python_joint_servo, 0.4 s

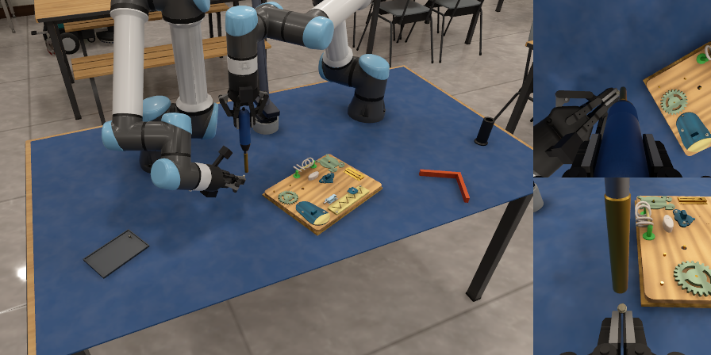R joints -23 4 135 91 52 29, 365 -248 90, -29 79 -54, 94 35 0, 2. L joints 54 27 64 92 90 43, 352 -217 286, 0 0 -100, 20 98 0, 32. Camera 1337 -578 925, -71 31 -63, 40 92 1
right.servo_j([-0.410, 0.064, 2.358, 1.592, 0.914, 0.506])
right.gripper.move(0.002)
left.servo_j([0.949, 0.480, 1.125, 1.605, 1.574, 0.745])
left.gripper.move(0.032)

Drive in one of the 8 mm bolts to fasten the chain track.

right.servo_j([-0.397, 0.061, 2.366, 1.596, 0.902, 0.519])
right.gripper.move(0.000)
left.servo_j([0.949, 0.480, 1.123, 1.602, 1.574, 0.746])
left.gripper.move(0.000)
